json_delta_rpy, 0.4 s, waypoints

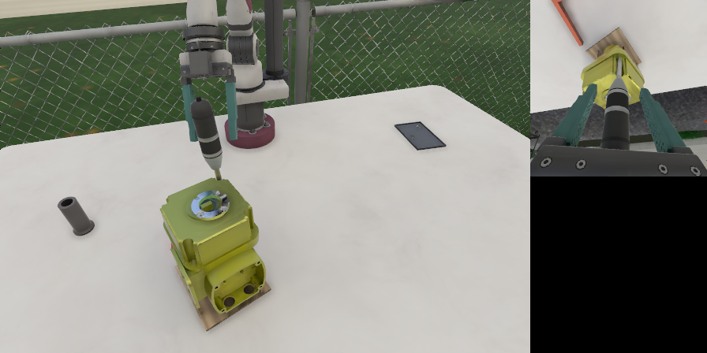R 397 -125 271, 44 -8 -89, 31 95 7, 62. Camera 866 -125 561, -74 15 -65, 22 97 -4

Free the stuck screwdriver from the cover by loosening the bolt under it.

{"arm": {"position": {"x": 30.0, "y": -10.2, "z": -3.6}, "rotation": {"roll": 0.4, "pitch": -0.1, "yaw": 0.1}}}
